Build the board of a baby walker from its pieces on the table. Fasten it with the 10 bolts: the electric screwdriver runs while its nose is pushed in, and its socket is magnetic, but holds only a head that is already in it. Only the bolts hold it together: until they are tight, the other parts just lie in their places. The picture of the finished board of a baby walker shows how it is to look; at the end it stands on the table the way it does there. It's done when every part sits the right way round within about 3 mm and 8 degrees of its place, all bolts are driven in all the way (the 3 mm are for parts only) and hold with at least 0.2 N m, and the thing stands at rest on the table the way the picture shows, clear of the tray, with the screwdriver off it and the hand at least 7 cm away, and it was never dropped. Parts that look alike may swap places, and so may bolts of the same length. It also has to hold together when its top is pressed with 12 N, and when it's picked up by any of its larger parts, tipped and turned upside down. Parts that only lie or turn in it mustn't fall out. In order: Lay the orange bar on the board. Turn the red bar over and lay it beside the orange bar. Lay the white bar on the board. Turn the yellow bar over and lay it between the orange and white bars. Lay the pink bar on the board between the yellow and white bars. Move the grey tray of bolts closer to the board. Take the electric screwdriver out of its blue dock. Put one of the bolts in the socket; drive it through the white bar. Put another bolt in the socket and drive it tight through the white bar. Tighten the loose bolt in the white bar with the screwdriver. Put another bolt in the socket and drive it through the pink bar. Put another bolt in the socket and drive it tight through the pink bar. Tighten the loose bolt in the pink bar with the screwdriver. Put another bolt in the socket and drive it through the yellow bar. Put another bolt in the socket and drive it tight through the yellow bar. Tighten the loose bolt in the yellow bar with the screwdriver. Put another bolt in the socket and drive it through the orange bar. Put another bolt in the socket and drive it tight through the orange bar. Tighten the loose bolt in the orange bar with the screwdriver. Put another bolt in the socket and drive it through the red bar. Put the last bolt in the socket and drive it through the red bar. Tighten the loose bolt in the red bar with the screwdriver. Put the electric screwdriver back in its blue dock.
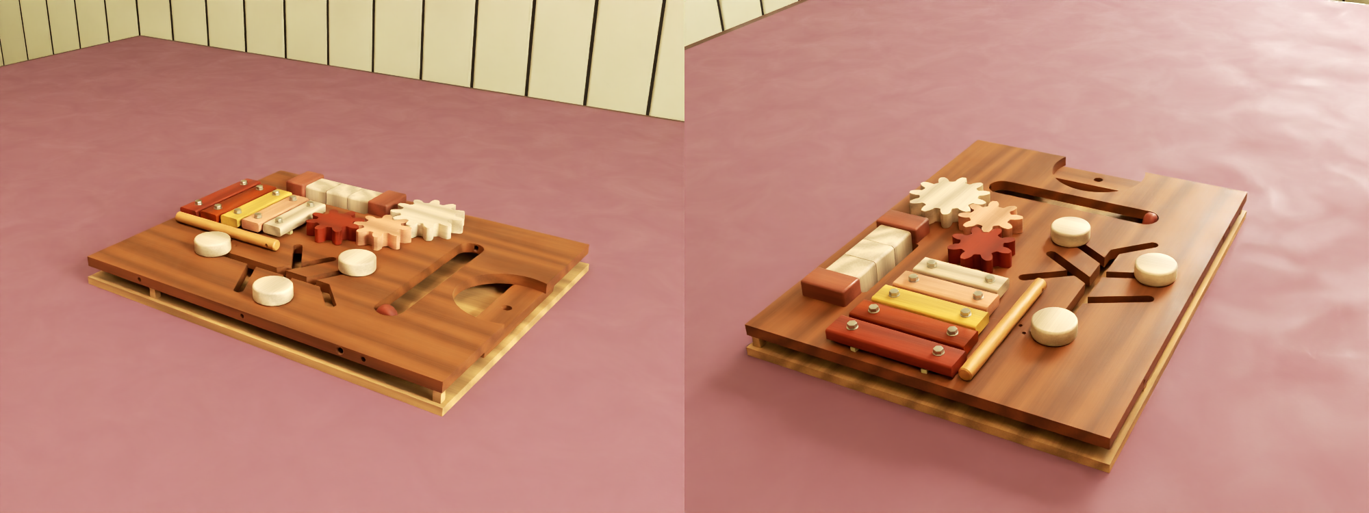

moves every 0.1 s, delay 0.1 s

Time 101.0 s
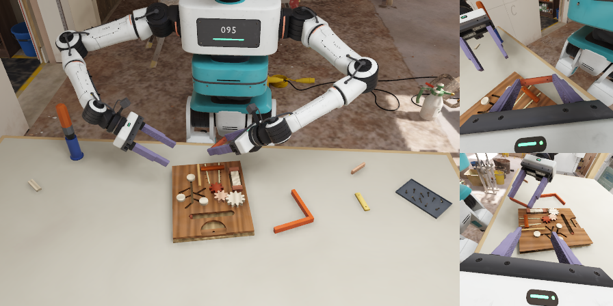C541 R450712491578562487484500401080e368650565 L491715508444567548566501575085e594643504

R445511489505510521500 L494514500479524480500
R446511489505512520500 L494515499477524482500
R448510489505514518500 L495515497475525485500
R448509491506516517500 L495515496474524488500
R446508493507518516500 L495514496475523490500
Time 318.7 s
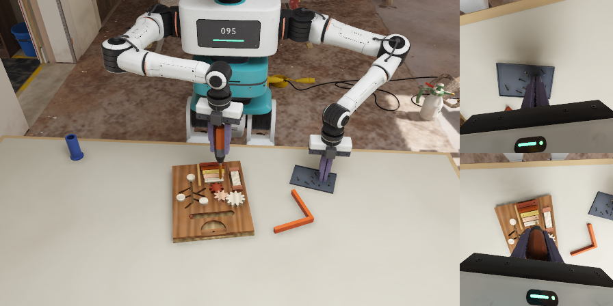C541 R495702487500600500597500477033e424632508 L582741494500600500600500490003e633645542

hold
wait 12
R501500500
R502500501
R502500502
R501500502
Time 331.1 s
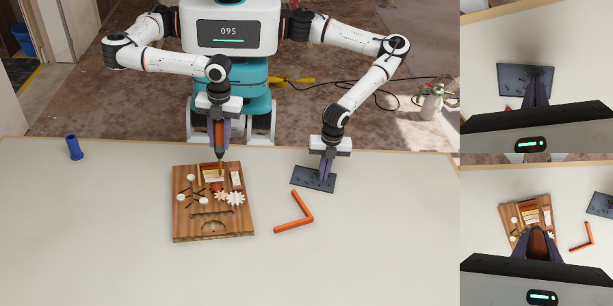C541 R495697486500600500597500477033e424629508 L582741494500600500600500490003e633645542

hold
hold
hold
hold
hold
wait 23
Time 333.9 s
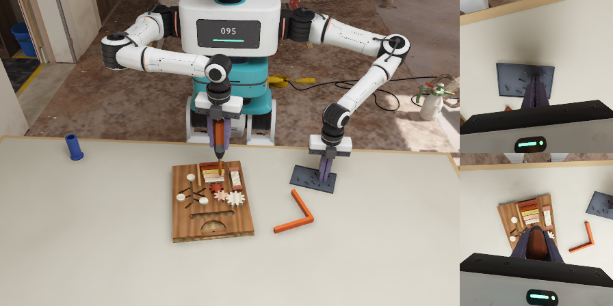C541 R495697486500600500597500477033e424629508 L582741494500600500600500490003e633645542

hold
hold
hold
hold
hold
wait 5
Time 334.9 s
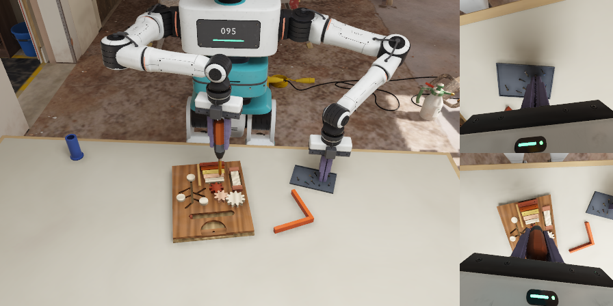C541 R495697486500600500597500477033e424629508 L582741494500600500600500490003e633645542

hold
hold
hold
hold
hold
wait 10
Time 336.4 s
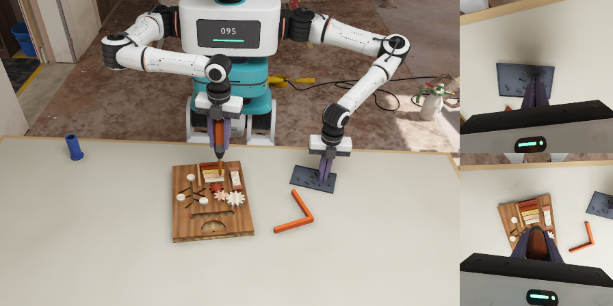C541 R495697486500600500597500477033e424629508 L582741494500600500600500490003e633645542

hold
hold
hold
hold
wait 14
R501500500
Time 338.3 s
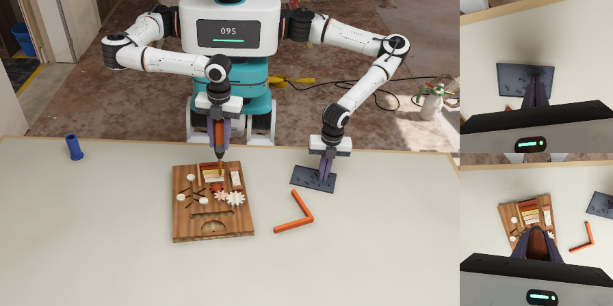C541 R495697486500600500597500477033e424629508 L582741494500600500600500490003e633645542

R501501501
R501503502
R501504503
R501504502
R501504500
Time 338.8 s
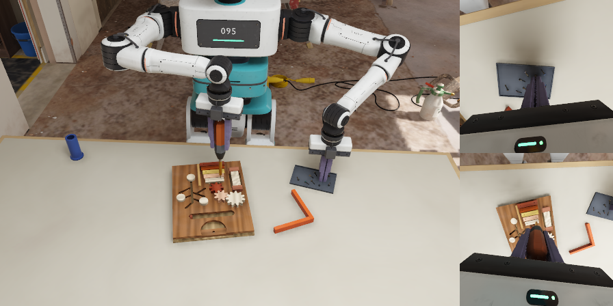C541 R495699487500600500597500477033e424630508 L582741494500600500600500490003e633645542

hold
R500501501
R500500502
R501500501
hold
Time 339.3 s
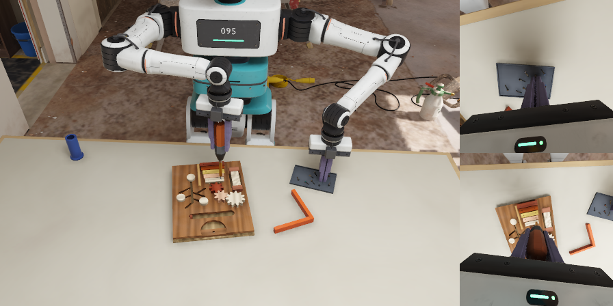C541 R495700487500600499597500477033e424631508 L582741494500600500600500490003e633645542

R500500499
R500500500500500499500
hold
R501500501
hold
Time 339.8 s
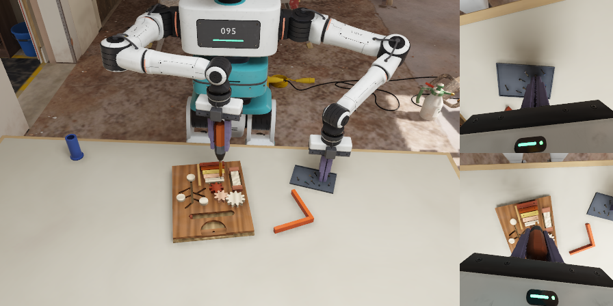C541 R495700487501600499597499477033e423631508 L582741494500600500600500490003e633645542

R501501500
hold
R500501499
hold
hold
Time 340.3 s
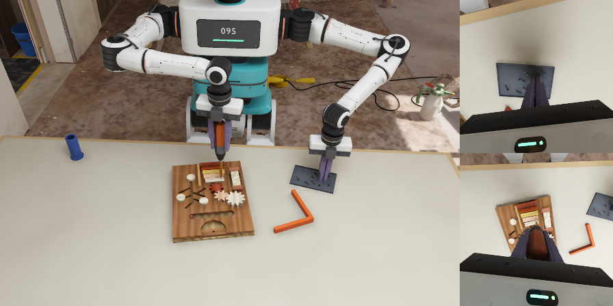C541 R495700487501600500597499477033e423631508 L582741494500600500600500490003e633645542

hold
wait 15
R501500499
R501499499
R500499498
R501499498
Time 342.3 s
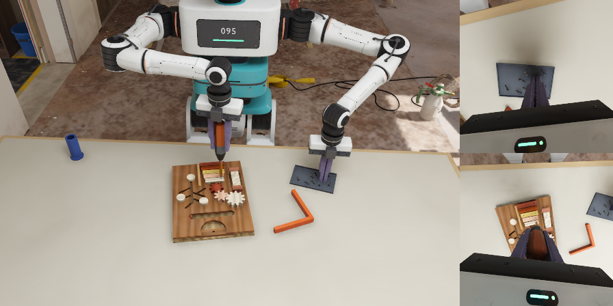C541 R495700487501600500597499477033e423631508 L582741494500600500600500490003e633645542

R501499499
R501499501
R500499501
hold
R501499499
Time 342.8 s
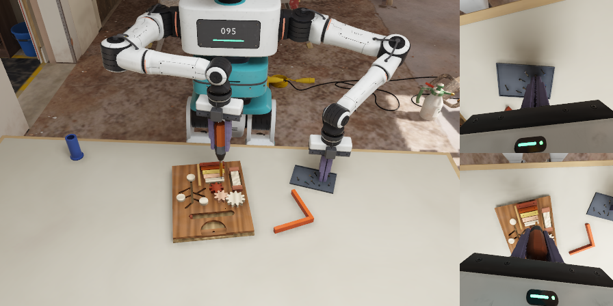C541 R495700487501600499597499477033e423631508 L582741494500600500600500490003e633645542

hold
R501500499
hold
R500500500
hold
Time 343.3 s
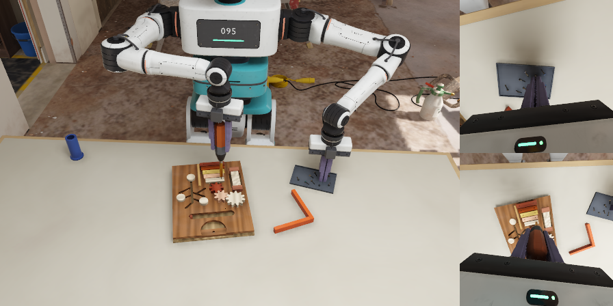C541 R496700487501600500597499477033e423631508 L582741494500600500600500490003e633645542

hold
R500500499
hold
hold
hold
hold
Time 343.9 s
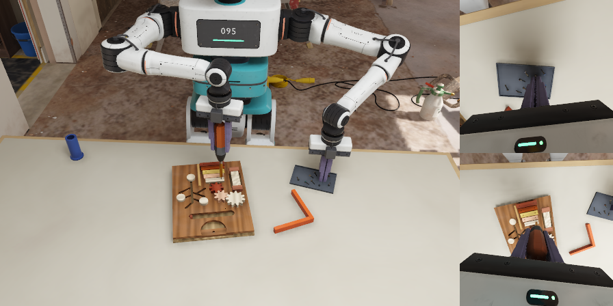C541 R496701487501600500597499477033e423631508 L582741494500600500600500490003e633645542

hold
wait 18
R500499500
R500500501
R500501501
R499503501
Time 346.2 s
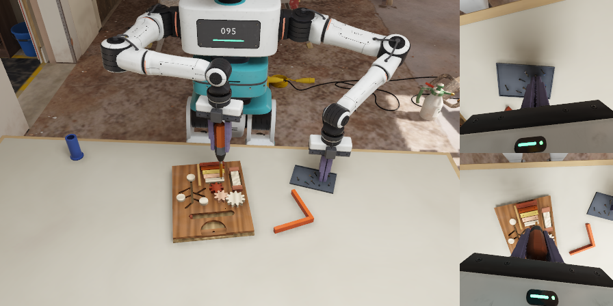C541 R496701487501600499597499477033e423631508 L582741494500600500600500490003e633645542

hold
R500501500
R501501499
hold
hold
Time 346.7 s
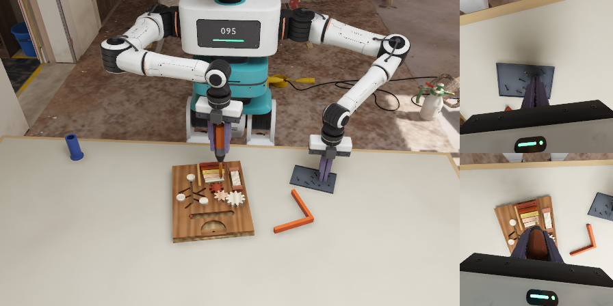C541 R495702487501600500597499477033e423632508 L582741494500600500600500490003e633645542

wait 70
R500500499
R499499498
R499499497
R499499497
R499500499
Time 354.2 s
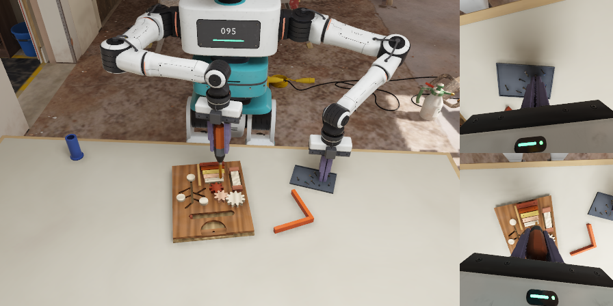C541 R495702487501600500597499477033e423632508 L582741494500600500600500490003e633645542

hold
R501499500
hold
R502499500
hold
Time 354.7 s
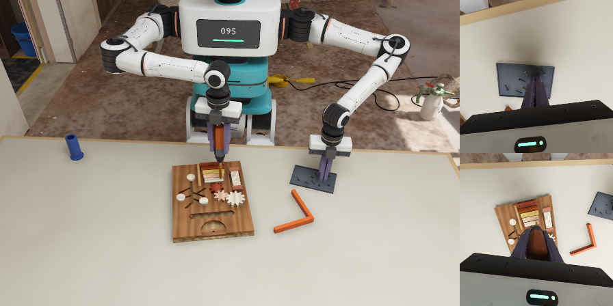C541 R495702487501600500597499477033e423632508 L582741494500600500600500490003e633645542

R501499499
R500499499
R499500500
hold
R500500501
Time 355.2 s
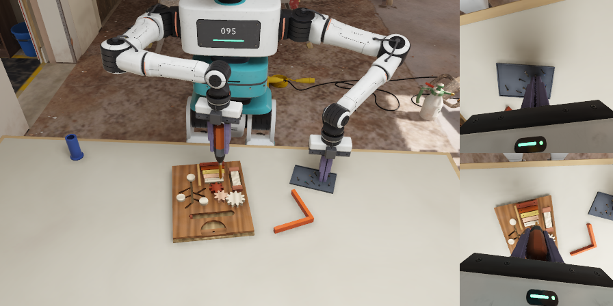C541 R495702487501600500597499477033e423632508 L582741494500600500600500490003e633645542

hold
R501500500
hold
R500500499
hold
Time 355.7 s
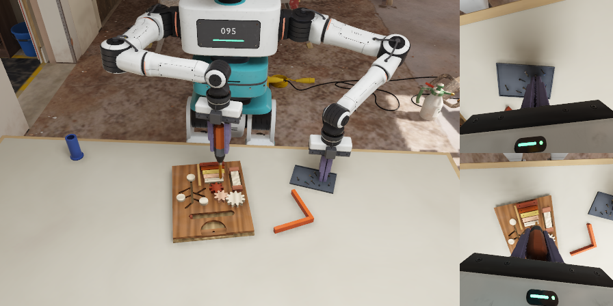C541 R495702487501600499597499477033e423632508 L582741494500600500600500490003e633645542

R500500499
hold
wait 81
L500502500
L500500500
R500501500 L499496501501499500500
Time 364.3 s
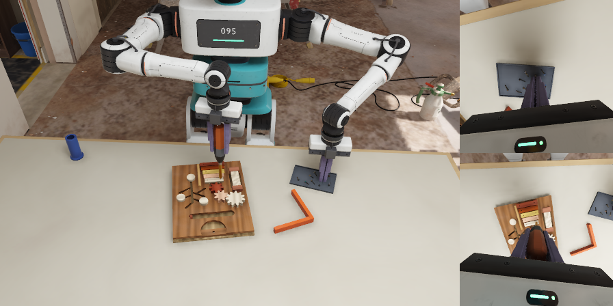C541 R495702487501600500597499477033e423632508 L582741494500600500600500490003e633645542

R500503500 L496490502504497500500
R500504500 L491486502509493500500
L485484503515487500500
R500503499 L479483504521483501500
L473483506525480503500
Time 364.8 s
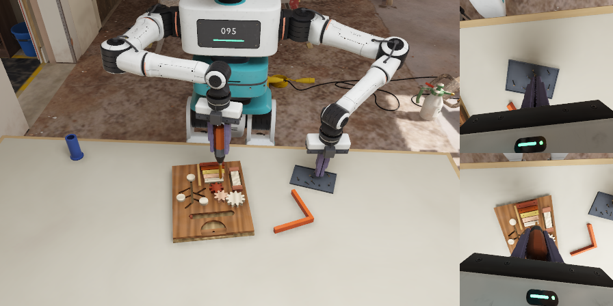C541 R495703487501600500597499477033e423632508 L576734496497598522600501509003e627645532

L468485506526478505500
L465489505526478508500
R501503500 L463492504526477510500
L463494503525477512500
R500503499 L462495502523477514500e486520491
